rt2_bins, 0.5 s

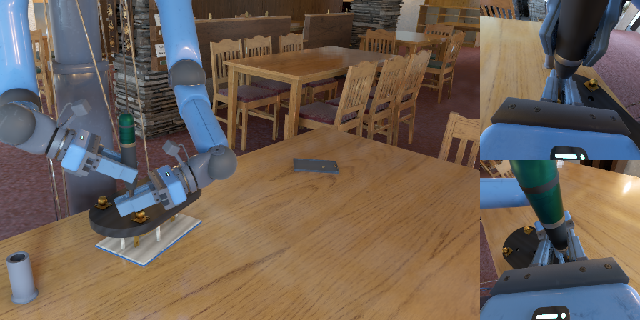R 527 -108 216, 35 81 -47, 91 -41 -2, 30. L 521 -126 139, -20 -94 -29, -98 20 1, 14. Base. Camera 1291 -403 573, -74 55 -38, 58 81 3

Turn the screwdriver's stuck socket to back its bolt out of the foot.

0 128 128 129 128 128 128 255 128 128 128 128 128 128 226 128 128 128
